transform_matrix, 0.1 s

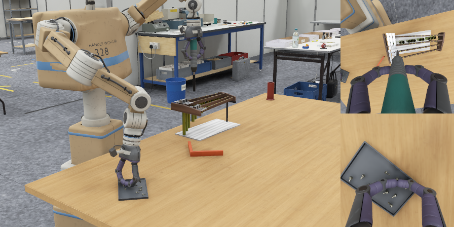R 369 -379 1, -9 -21 -97, -92 38 0, 0, tips 0 -7 129, 0 6 130. L 387 219 345, -1 0 -100, 43 90 0, 24, tips 0 21 130, 0 -19 130. Base. Camera 1088 -1554 640, -40 87 -27, 91 41 -3
right matrix: -0.371 -0.924 -0.090 0.369 -0.899 0.382 -0.213 -0.379 0.231 0.002 -0.973 0.001; gripper: 0.000; thumb: 0.000 -0.007 0.129; index: 0.000 0.006 0.130
left matrix: -0.904 0.428 -0.009 0.387 0.428 0.904 0.002 0.219 0.008 -0.002 -1.000 0.345; gripper: 0.024; thumb: 0.000 0.021 0.130; index: 0.000 -0.019 0.130
base: 0.000 0.000 0.000

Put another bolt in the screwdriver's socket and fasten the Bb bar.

right matrix: -0.372 -0.924 -0.090 0.368 -0.899 0.382 -0.213 -0.380 0.231 0.001 -0.973 0.000; thumb: 0.000 -0.003 0.127; index: 0.000 -0.002 0.126
left matrix: -0.904 0.428 -0.008 0.387 0.428 0.904 0.002 0.219 0.008 -0.002 -1.000 0.346; gripper: 0.009; thumb: 0.000 0.008 0.123; index: 0.000 0.002 0.118
